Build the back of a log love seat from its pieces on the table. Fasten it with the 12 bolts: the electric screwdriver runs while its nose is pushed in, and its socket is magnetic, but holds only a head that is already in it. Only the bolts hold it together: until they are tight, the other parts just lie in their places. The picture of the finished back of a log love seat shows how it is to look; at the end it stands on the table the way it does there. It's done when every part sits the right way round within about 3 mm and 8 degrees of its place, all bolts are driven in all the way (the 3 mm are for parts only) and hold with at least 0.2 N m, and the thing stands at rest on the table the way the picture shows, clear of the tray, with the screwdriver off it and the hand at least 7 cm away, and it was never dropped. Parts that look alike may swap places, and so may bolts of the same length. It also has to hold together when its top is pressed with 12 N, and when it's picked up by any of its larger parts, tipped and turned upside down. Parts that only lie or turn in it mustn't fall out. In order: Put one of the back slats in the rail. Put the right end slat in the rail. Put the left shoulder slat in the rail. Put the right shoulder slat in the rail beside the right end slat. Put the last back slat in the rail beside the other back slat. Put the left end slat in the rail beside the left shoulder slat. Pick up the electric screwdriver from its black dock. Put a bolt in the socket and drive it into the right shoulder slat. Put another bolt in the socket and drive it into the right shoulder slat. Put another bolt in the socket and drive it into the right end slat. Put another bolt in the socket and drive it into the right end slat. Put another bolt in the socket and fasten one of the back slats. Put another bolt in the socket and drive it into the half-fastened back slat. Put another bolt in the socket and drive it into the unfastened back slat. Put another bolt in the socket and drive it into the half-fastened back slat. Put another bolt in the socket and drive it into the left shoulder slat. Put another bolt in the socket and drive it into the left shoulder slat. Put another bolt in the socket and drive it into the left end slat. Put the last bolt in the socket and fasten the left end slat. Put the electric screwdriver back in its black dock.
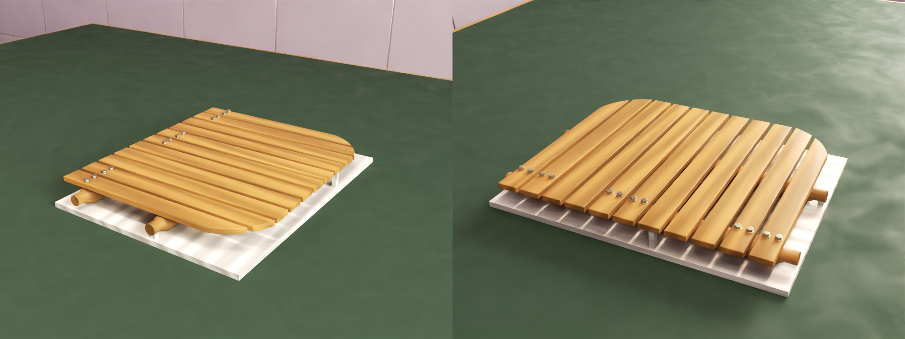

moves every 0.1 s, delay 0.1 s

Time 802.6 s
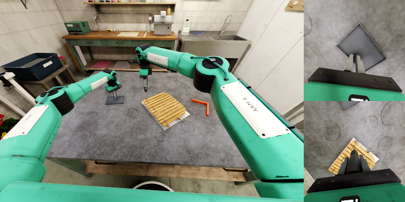C544 R488605399501600500511500599034e550545329 L422648415499600502429500430010e397578325

R501499498 L503505497
L502502498
L501500499
L501499499500500500491
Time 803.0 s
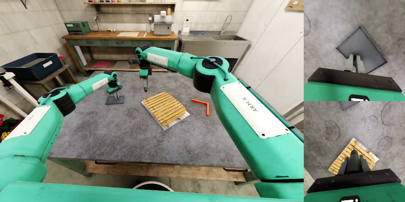C544 R488605399501600500511500599034e550545329 L423651415500600501430500429010e399579325

hold
hold
hold
L501497498
L501493497
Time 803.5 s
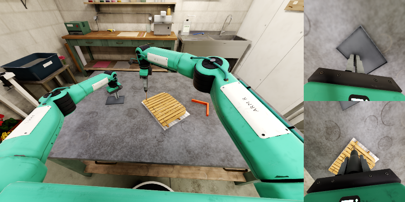C544 R488605399501600500511500599034e550545329 L423651415500600500430500429006e399580325

L500490496
L500492492
L500496488
L500502489
